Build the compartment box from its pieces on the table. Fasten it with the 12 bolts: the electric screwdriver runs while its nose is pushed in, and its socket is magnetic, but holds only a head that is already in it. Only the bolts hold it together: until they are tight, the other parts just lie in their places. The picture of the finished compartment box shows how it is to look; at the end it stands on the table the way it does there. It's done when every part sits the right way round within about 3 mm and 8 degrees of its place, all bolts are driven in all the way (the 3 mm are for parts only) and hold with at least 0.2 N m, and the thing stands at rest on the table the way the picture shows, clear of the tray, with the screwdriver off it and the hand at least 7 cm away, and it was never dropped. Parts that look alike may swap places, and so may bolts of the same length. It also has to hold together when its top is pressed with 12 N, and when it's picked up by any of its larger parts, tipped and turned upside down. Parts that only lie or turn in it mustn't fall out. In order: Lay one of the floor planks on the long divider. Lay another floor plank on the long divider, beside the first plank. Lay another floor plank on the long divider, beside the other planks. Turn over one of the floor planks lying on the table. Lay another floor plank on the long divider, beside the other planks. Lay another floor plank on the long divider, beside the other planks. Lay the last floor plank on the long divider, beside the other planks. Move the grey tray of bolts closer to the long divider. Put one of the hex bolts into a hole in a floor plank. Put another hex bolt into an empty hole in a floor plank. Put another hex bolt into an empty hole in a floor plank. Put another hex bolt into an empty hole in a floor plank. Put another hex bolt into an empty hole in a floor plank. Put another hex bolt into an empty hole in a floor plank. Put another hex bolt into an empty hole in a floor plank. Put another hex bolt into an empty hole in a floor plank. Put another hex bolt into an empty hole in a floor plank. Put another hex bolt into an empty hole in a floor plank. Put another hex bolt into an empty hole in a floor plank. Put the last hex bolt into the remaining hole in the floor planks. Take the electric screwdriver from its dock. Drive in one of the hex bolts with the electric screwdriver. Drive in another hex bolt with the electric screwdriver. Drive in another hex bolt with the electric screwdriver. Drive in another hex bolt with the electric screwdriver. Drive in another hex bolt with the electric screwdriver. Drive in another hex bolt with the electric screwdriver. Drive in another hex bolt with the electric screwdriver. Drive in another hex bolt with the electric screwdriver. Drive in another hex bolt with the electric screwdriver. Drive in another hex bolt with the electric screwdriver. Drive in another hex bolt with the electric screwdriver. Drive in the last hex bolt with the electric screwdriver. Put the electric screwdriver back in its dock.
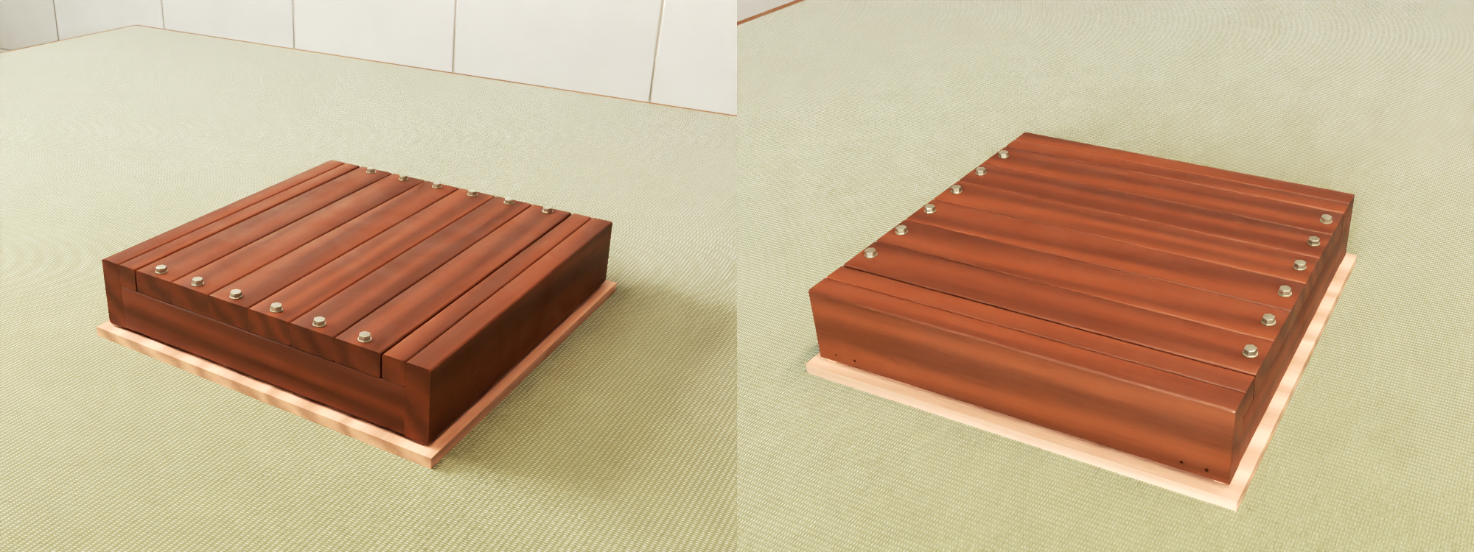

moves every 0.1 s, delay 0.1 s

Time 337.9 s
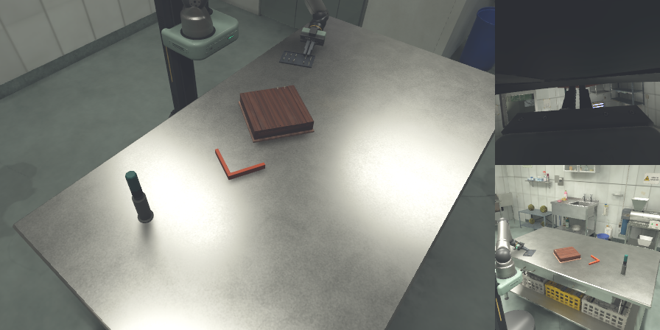C549 R569731619466539415593500463007e529640664

hold
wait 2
R500500500500500500504
hold
hold
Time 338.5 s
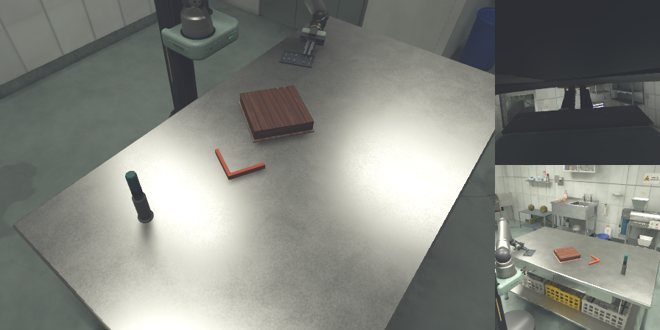C549 R569731619466539415593500463011e529639664

R500495502501500500500
R501489505502500499504
R505489512506500497500
R508494520509500496500
